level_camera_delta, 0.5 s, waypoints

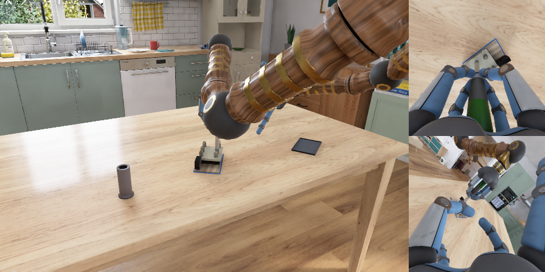R 228 331 1202, -71 0 -71, -71 0 71, 19, tips 0 -19 162, 146 0 157, 0 20 163, -146 0 158. L 51 381 1030, -1 100 -1, 0 -1 -100, 17, tips 0 20 176, 18 0 176, -1 -17 175, -19 2 176. Base. Camera 524, 0 38 93, 100 0 0

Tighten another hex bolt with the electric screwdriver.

R500500500499500501501t500500500i499500501m500500499r501500500 L500510500499500500486t500487492i477500485m501522486r522498486 B500500500
